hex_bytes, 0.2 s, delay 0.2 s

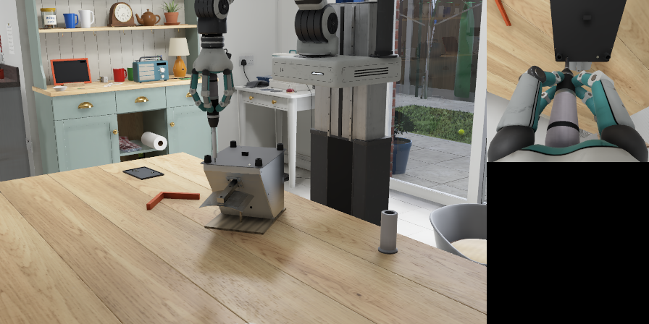R -82 227 1505, -1 100 0, 27 0 -96, 24, tips 0 -24 146, 18 -1 145, 9 15 145, -12 15 146, -22 -6 146. Base. Camera 571, -1 24 97, 100 2 0

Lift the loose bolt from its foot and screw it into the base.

80B7FB802800800800F1280080080080080080080080080080180C802800800800800800800
